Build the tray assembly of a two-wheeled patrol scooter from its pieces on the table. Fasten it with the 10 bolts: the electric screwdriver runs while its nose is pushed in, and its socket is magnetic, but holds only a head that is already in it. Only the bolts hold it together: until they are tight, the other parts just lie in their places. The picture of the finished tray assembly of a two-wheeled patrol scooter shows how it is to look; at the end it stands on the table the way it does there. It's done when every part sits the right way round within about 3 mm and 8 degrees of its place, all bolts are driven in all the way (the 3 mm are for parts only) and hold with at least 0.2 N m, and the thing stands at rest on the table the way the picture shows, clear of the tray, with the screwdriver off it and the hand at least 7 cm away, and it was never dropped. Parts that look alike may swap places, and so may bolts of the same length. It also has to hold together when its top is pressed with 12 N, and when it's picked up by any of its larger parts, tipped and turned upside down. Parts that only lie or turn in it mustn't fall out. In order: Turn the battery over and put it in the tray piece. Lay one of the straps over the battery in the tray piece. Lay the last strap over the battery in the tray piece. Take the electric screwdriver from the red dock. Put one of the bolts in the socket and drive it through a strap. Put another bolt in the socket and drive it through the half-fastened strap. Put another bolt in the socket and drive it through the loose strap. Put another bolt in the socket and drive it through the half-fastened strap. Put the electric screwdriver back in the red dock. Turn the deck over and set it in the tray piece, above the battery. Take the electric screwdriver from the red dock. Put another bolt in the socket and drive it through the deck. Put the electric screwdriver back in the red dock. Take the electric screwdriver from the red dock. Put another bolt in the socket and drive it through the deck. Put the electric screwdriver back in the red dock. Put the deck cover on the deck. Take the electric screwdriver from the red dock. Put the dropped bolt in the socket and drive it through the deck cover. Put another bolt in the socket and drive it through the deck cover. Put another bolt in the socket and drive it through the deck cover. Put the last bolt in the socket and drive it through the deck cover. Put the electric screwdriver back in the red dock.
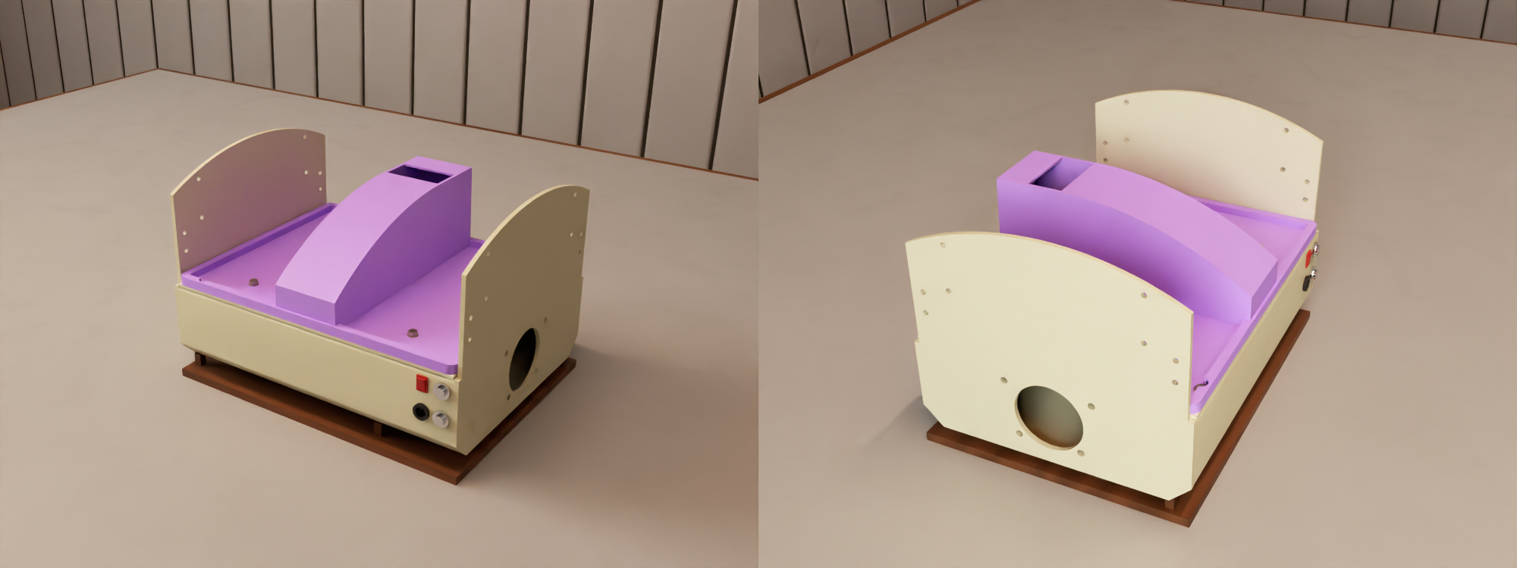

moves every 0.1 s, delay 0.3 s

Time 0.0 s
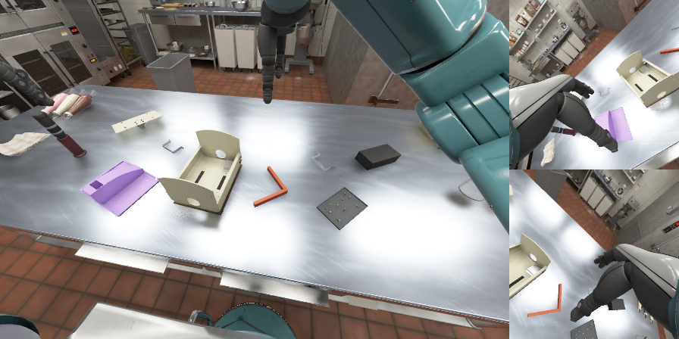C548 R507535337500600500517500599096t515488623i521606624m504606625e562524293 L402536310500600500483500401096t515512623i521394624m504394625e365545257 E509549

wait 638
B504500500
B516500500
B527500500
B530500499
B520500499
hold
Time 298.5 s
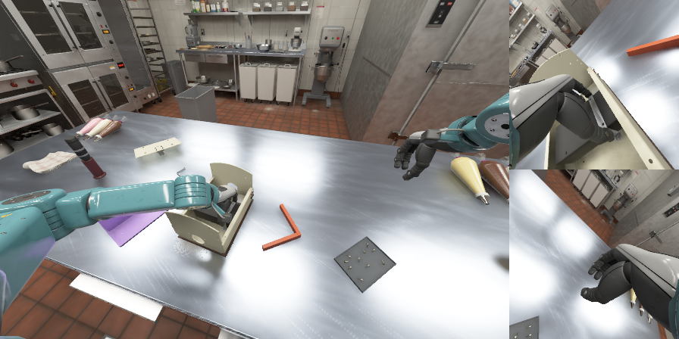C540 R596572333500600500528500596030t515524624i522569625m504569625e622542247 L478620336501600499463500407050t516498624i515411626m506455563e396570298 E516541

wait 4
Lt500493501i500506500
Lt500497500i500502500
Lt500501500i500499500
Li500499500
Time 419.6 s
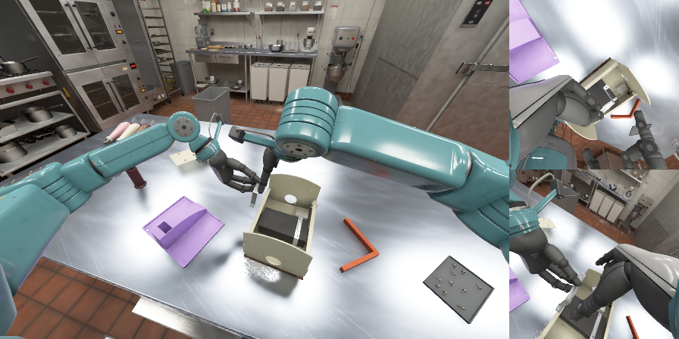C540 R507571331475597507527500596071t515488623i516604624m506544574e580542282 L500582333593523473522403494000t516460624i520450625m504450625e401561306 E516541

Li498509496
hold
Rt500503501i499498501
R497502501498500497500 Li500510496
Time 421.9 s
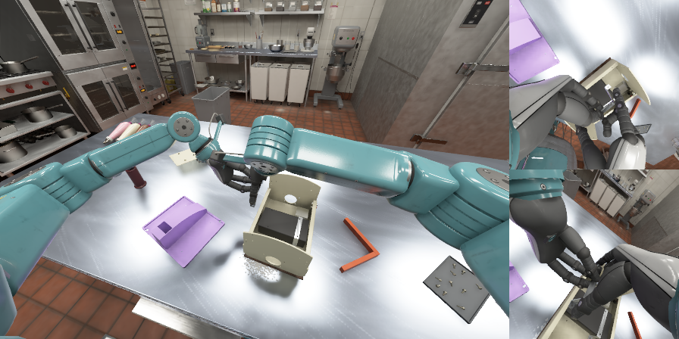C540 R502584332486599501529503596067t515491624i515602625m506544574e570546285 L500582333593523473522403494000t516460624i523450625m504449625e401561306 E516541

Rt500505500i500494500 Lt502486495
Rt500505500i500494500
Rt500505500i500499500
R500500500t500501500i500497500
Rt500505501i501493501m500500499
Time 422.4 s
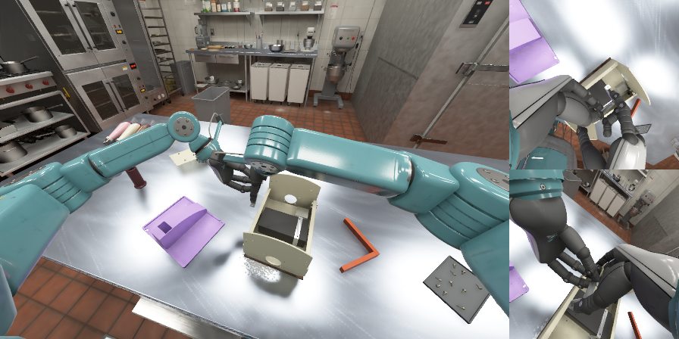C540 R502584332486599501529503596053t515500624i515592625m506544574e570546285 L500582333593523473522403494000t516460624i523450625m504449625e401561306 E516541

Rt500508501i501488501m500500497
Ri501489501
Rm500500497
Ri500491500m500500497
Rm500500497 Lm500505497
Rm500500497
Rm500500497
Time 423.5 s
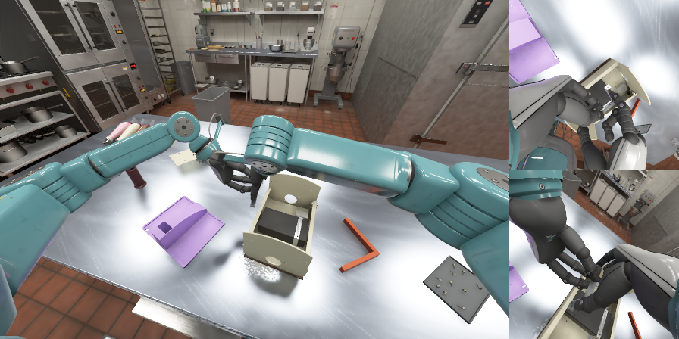C540 R502584332486599501529503596051t515502625i515590625m506544567e570546285 L500582333593523473522403494000t516461624i523450625m503449625e401561306 E516541

Rm500501498 Li497510495
Lt501487495i498509496
Lt501494498i499504498m500502499
Lt501500500i501500500m500499500
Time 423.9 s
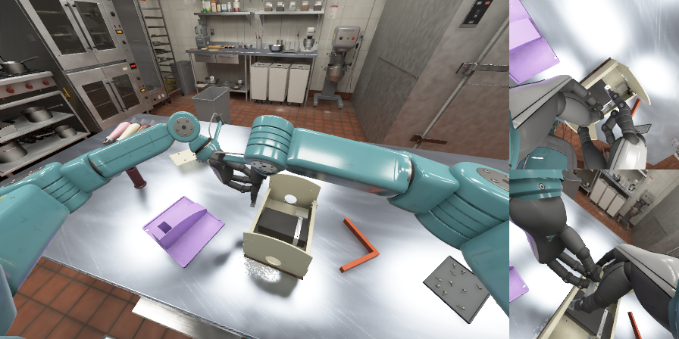C540 R502584332486599501529503596051t515502625i515590625m506544563e570546285 L500582333593523473522403494000t516461624i522451625m504449625e401561306 E516541

Lt500501500i501499500
Lt500502500i501498500m500498500
Lt500502500i501498500m500498500
Lt500504500i501496500m500496500
Lt500509500i500489500m500489500
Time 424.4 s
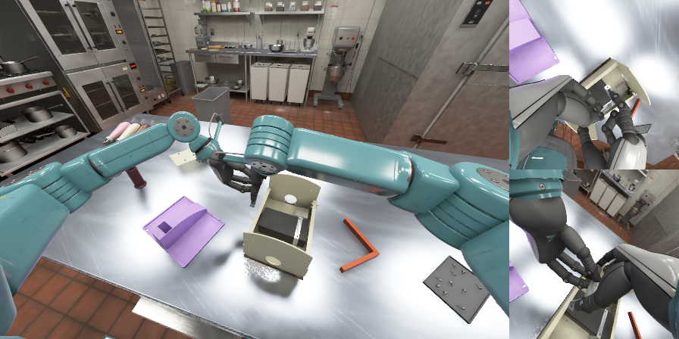C540 R502584332486599501529503596051t515502625i515590625m506545563e570546285 L500582333593523473522403494000t516462624i522449625m504448626e401561306 E516541

Lt500513500i499484500m500485500
Lt500510500
Lt500506500i499493500
Lt500505500
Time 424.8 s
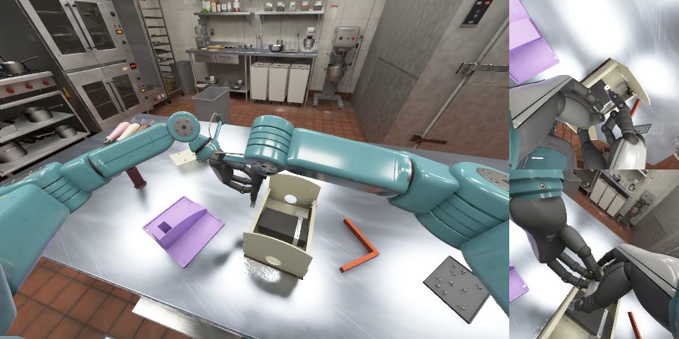C540 R502584332486599501529503596051t515501625i515590625m506545563e570546285 L500582333594523473522403494008t515467624i523444625m504443626e401561306 E516541

Lt500505500i499499500
Lt500506501
Lt500506501
Lt500506501
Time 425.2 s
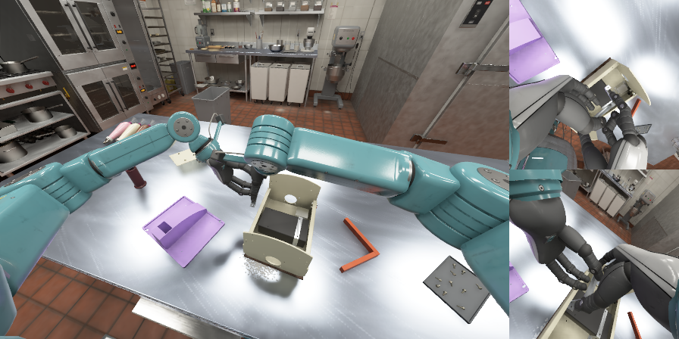C540 R502583332486599501529503596051t515501625i515590625m506545562e570546285 L500582333593523473522403494026t515473624i522431625m504431626e401561306 E516541

Lt500507501
hold
hold
Lt500507502
Lt500508502
hold
hold
Lt500508501
Rt501508501
hold
hold
Lt501509500
Rt500509500
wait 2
Lt501508501
hold
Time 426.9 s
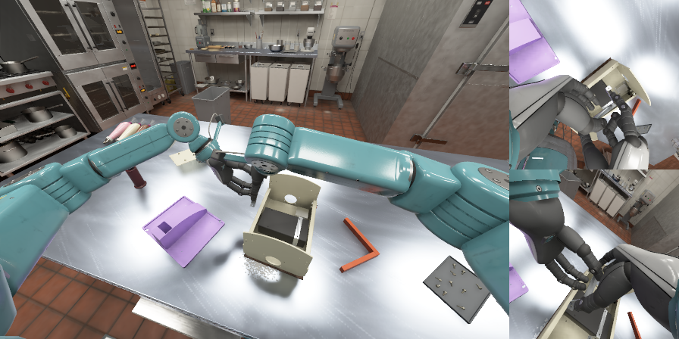C540 R502583332486599501529503596051t516501625i515590625m506545562e571545284 L500582333593523473522403494029t515476624i521431625m504431626e401561305 E516541

hold
Lt501508502
hold
hold
hold
hold
hold
hold
hold
hold
Lt500508500
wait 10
Lt501508501
hold
hold
hold
hold
Lt501508502
hold
hold
hold
Lt500508501
hold
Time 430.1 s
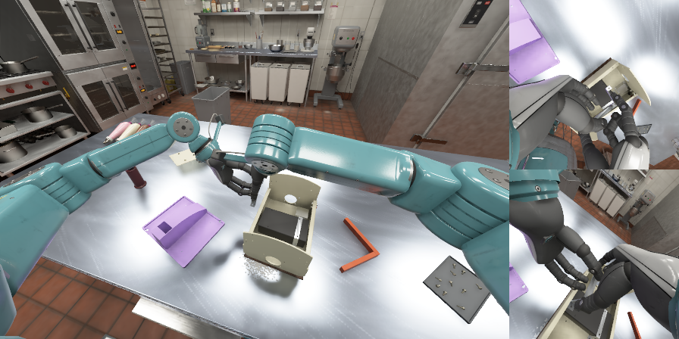C540 R502583332486599501529503596051t515501624i515590625m506545562e571545284 L500582333593523473522403494029t515476625i521431625m504431626e401561305 E516541

hold
Lt500508500
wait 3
R504502498 L496498501
R513504495 L487496504
R519507494500501499500e518501496 L480495506
R520510495500501498500 L477495506t500496499
R515519496499503495500 L480492505501504503500t500493499
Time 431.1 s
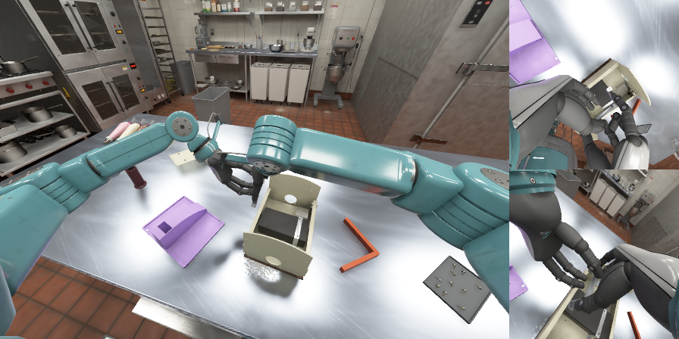C540 R504584332486599501529503596051t515501624i515590625m506545562e571546284 L499581333594522473521402494034t515481625i521431625m504431626e401561305 E516541

R507531497499505491500t499508501 L486487505503510508500
R502535497499505490500 L493482506506515512500
R500530497500503493500 L499479506508520515500
R500524498500502497500 L500481508511522516500
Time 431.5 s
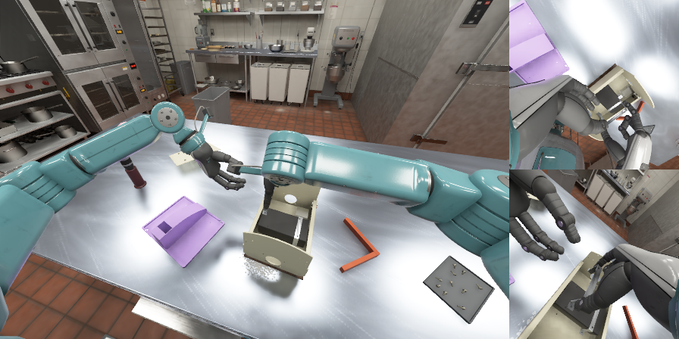C540 R511590329491600501533502595051t515501624i515590625m506545562e577547283 L490578335592526469524403492032t515478624i521431625m504431626e396559303 E516541

R500520499500501499500t501509500 L498487513514522515500
R500514500e499504499 L495494518515522513500e522476512
L492497521517523512500e516474508
R500501500 L491497521518523512500
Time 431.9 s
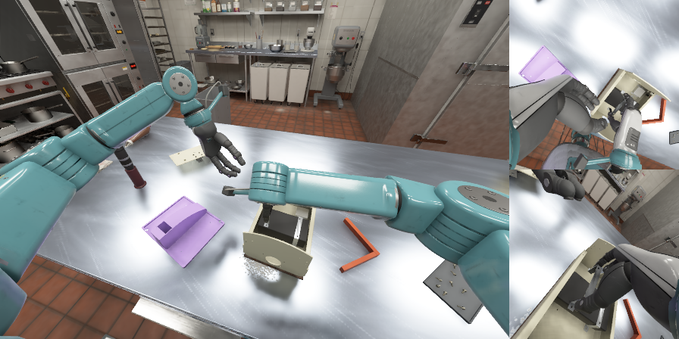C540 R511603328500600500537500593051t515501625i515590625m506545562e572553283 L488571338572549450539413469030t515476624i521431625m504431626e407551311 E516541

R500500500 L493498520518522511500e510478503
L493498520518522511500
L491497520518522511500
L490498519518522510500
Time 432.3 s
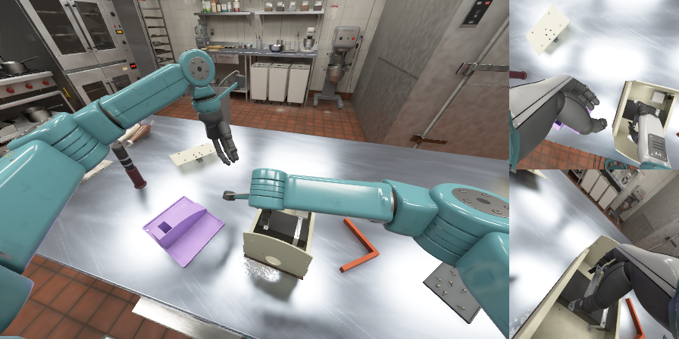C540 R511605328500600500537500593051t515501624i515590625m506545562e572554283 L483571347543573446537432437030t515476624i521431625m504431626e415542315 E516541

L491499519518522508500
L490500518519522506500
L489502518520522504500
L489503518519522502500
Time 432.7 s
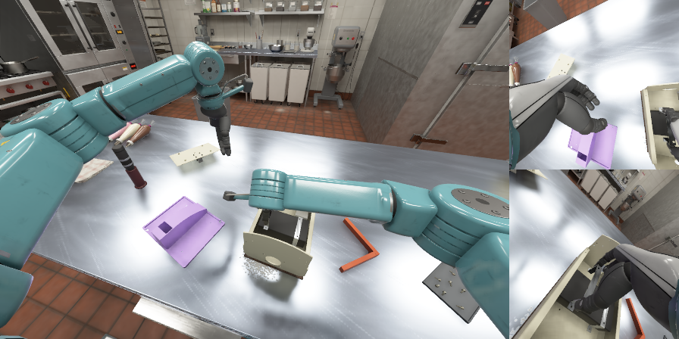C540 R511606329500600500537500593051t515501624i515590625m506545562e572554283 L479571355517588456523453415030t515476624i521431625m504431626e417536316 E516541

L490504518519521500500
L492503515517518498500
L494502511512514498500
L496501507507509499500
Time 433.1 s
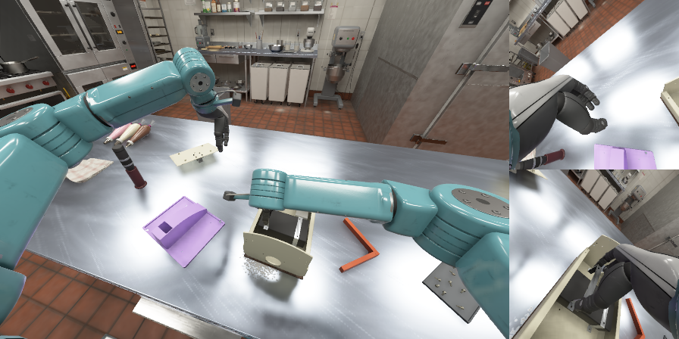C540 R511606329500600500537500593051t515501624i515590625m506545562e572554283 L474572364500598480494480402030t515476624i521431625m504431626e411537313 E516541

hold
hold
hold
hold
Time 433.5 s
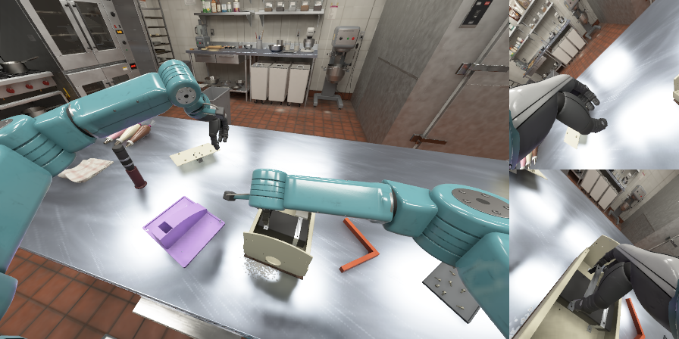C540 R511606329500600500537500593051t515501624i515590625m506545562e572554283 L471573370500600500472500404030t515476624i521431625m504431626e403540310 E516541

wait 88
Rt501509501
hold
hold
hold
hold
hold
hold
hold
hold
hold
hold
hold
R500502501498500500500t500509501
R500504501496500501500
R500508501
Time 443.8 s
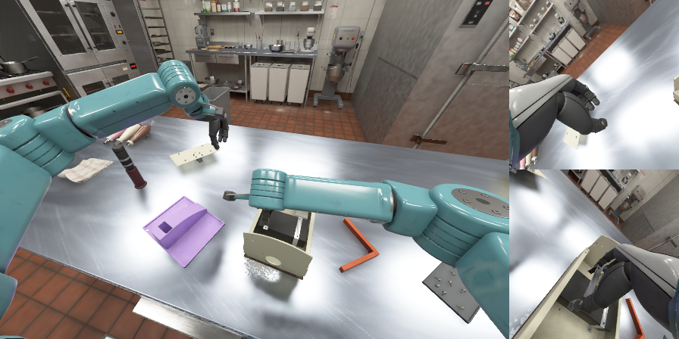C540 R511606329500600500537500593051t516501625i515590625m506545562e572554283 L471573370500600499472500404030t515476624i521431625m504431626e403540310 E516541

R501512501498501500500
R500516500
R499518500
R500519500
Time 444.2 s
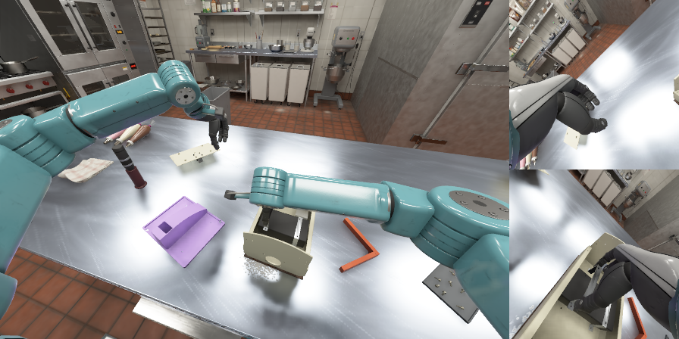C540 R511608329499600497537503593051t516501625i515590625m506545562e572555283 L471573370500600499472500404030t515476624i521431625m504431626e403540310 E516541

R501519500
R501513500
hold
hold
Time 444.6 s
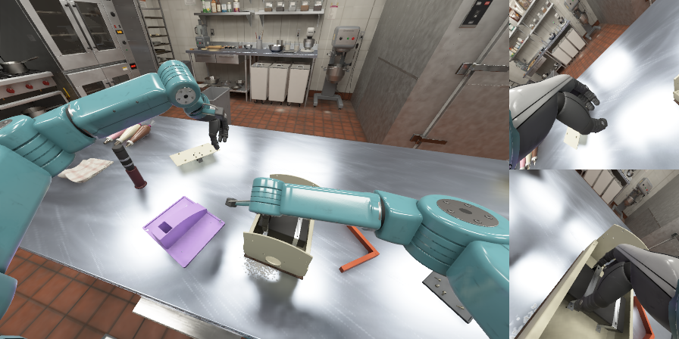C540 R511616329500600496537504593051t516501625i515590625m506545562e571559282 L471573370500600499472499404030t515476624i521431625m504431626e403540310 E516541

hold
hold
Rt499509500
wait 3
Rt501508501
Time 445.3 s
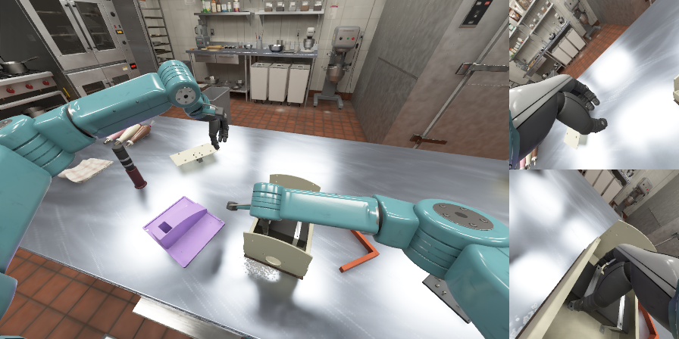C540 R512618329500600496537504593051t515501625i515590625m506545562e571561282 L471573370500600499472500404030t515476624i521431625m504431626e403540310 E516541

hold
hold
hold
Rt500509500
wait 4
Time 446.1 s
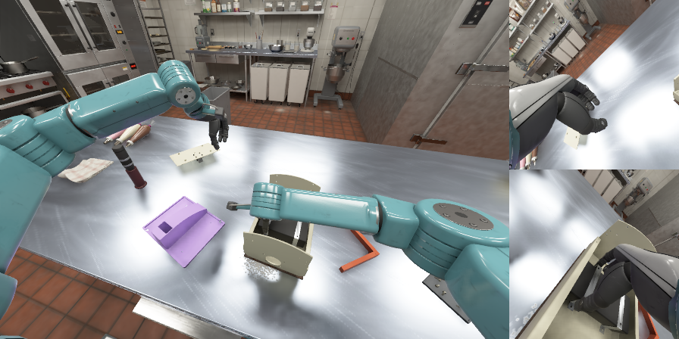C540 R512618329500600496537504593051t515501625i515590625m506545562e571561282 L471573370500600499472499404030t515476624i521431625m504431626e403540310 E516541

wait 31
Rt501509501
hold
hold
hold
hold
hold
hold
hold
hold
hold
hold
hold
Rt500509501
hold
Rt500509500
hold
hold
hold
hold
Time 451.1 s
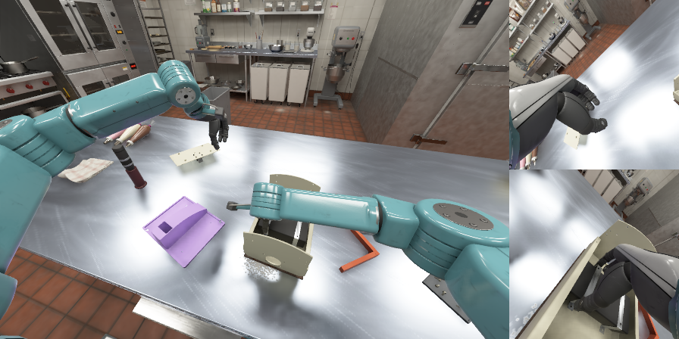C540 R512618329500600496537504593051t516501625i515590625m506545562e571561282 L471573370500600499472499404030t515476624i521431625m504431626e403540310 E516541

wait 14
Rt499508501
hold
hold
hold
hold
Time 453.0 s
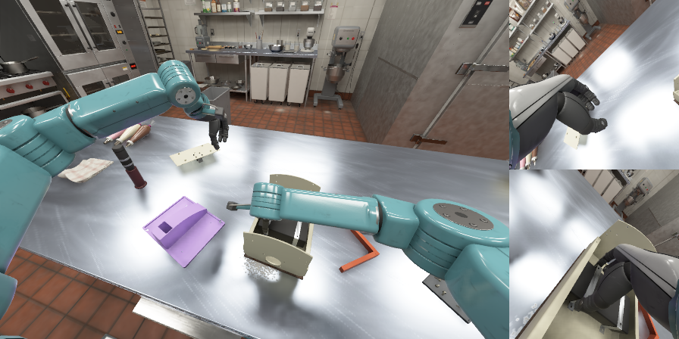C540 R512618329500600496537504593051t515501624i515590625m506545562e571561282 L471573370500600499472499404030t515476624i521431625m504431626e403540310 E516541

Rt501509501
hold
hold
hold
Rt500509500
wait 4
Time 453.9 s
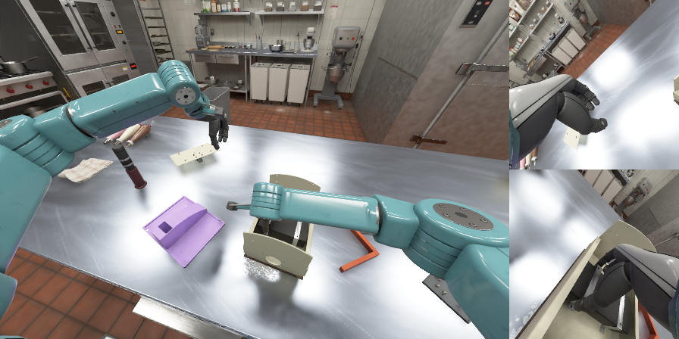C540 R512618329500600496537504593051t515501625i515590625m506545562e571561282 L471573370500600499472499404030t515476624i521431625m504431626e403540310 E516541

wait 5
R500501500
R500502500t501508501
R500504500500499501500
R500504500t501509501
R500504500
R499503500
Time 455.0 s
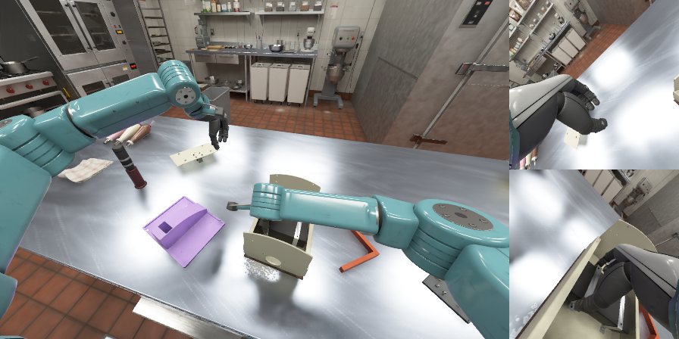C540 R512619329500600496537504593051t515501624i515590625m506545562e571561282 L471573370500600499472499404030t515476624i521431625m504431626e403540310 E516541

R499503500
R500503500
R500500500
Rt500509500
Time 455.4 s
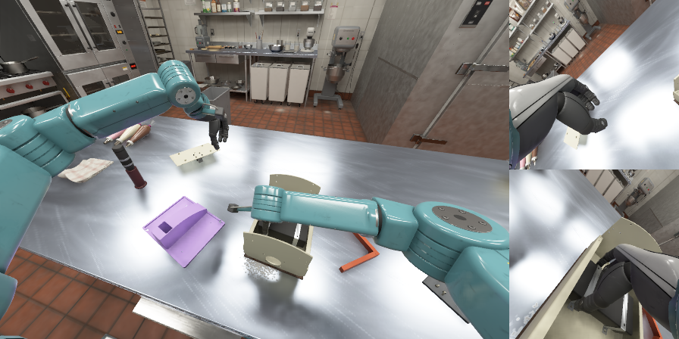C540 R512620329499600496537504593051t516501625i515590625m506545562e571562281 L471573370500600499472499404030t515476624i521431625m504431626e403540310 E516541

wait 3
Rt500508501
hold
Rt500509501
hold
Rt500505500i500495500
Rt500501500i500499500
Rt500499500i500501500
Rt500498500i500501500
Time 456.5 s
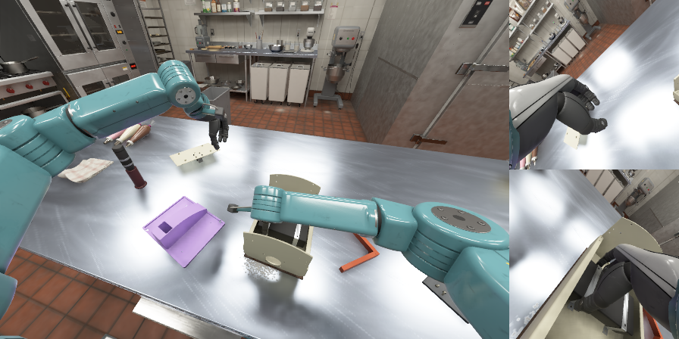C540 R511620329499600496537504593052t515501624i515590625m506545562e571563281 L471573370500600499472499404030t515476624i521431625m504431626e403540310 E516541

Rt500498500i500502500
Rt500497500i500503500
Rt500493500i500509500m500499504
Ri500509500m500499506
Rt500497500m500500506
Ri501501500m500500506
Rm500500505
Rm500499504
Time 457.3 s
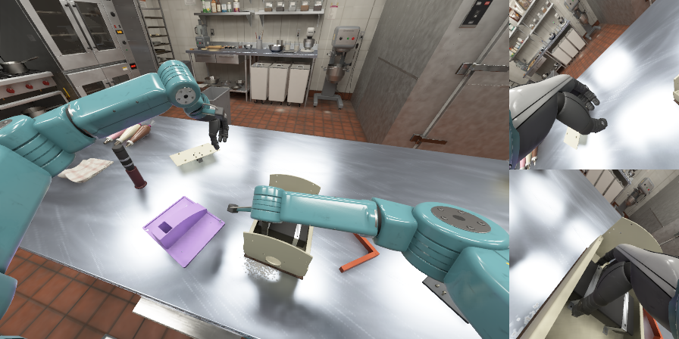C540 R511621329499600496537504593065t515492624i514601625m506544566e571563281 L471573370500600499472499404030t515476624i521431625m504431626e403540310 E516541

hold
Rm500500502
Rm500500501
hold
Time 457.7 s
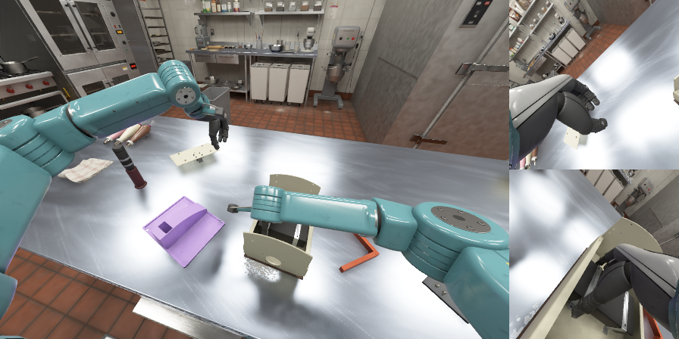C540 R511621329499600496537504593065t515492624i515601625m506544573e571563281 L471573370500600499472499404030t515476624i521431625m504431626e403540310 E516541

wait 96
R500499500
R500491500
R500481500
R500469500
R501460500
R501454500e502475505
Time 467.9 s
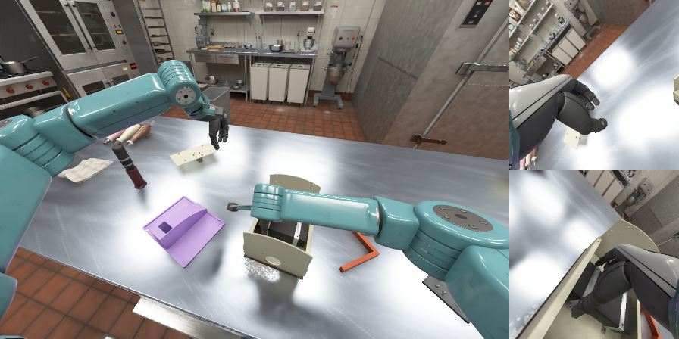C540 R511618329499600496537504593065t515492624i515601625m506544574e571562282 L471573370500600499472499404030t515476624i521431625m504431626e403540310 E516541

R502454498
R503454498
R503454499e502469502
R501455500e500458501
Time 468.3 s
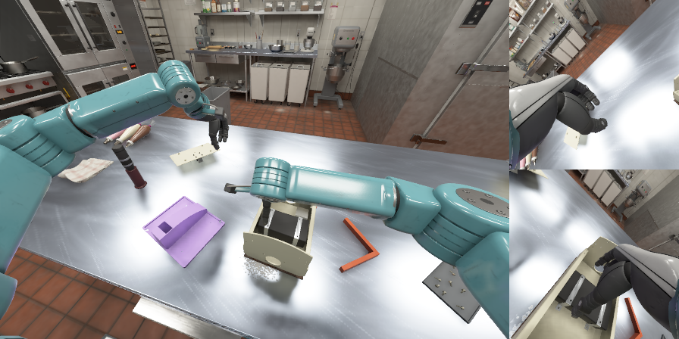C540 R512600329499600496537504593065t515492624i515602625m506544574e573554283 L471573370500600499472499404030t515476624i521431625m504431626e403540310 E516541

R499456501e498455499
R498465501
R498476501
R499488500
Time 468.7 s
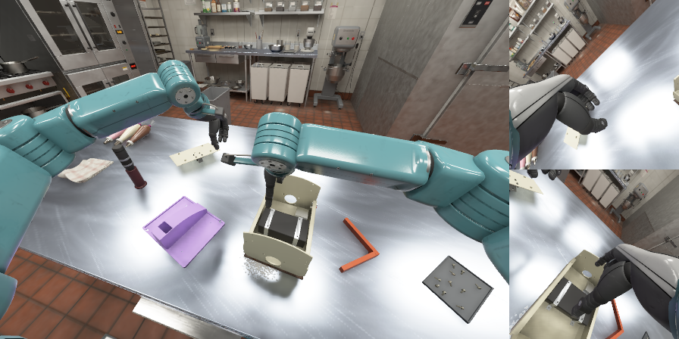C540 R513581329499600496537504593065t515492624i515602625m506544574e574541284 L471573370500600499472500404030t515476624i521431625m504431626e403541310 E516541

R500495500
hold
hold
hold
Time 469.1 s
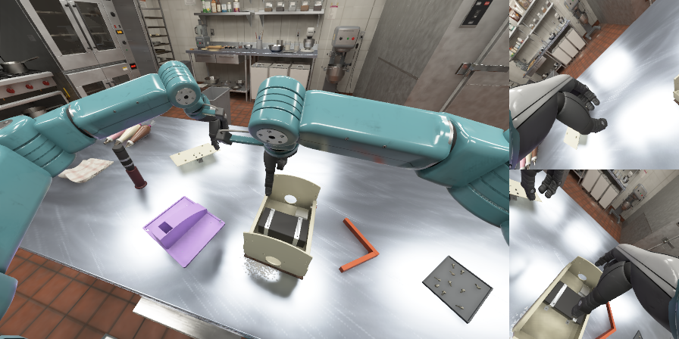C540 R512572329499600496537504593065t515492624i515602625m506544574e572532284 L471573370500600499472499404030t515476624i521431625m504431626e403541310 E516541

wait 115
B499506508
B496516523
B493528539
B491538552
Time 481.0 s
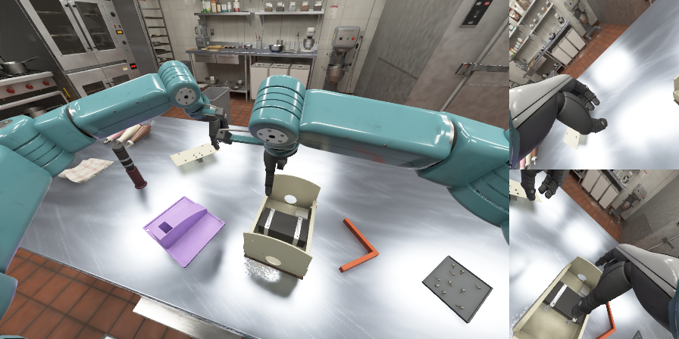C540 R512572329499600496537504593065t515492624i515602625m506544574e572532284 L471573370500600499472499404030t515476624i521431625m504431626e403541310 E516541

B489544561
B488546565
B488545564
B490540558
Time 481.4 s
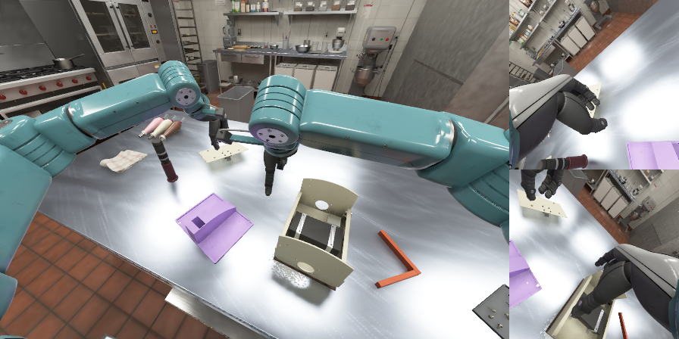C540 R512572329499600496537504593065t515492624i515602625m506544574e577532281 L471573370500600499473499404030t515476624i521431625m504431626e408540311 E516541

B492533547
B494523532
B497511516
hold
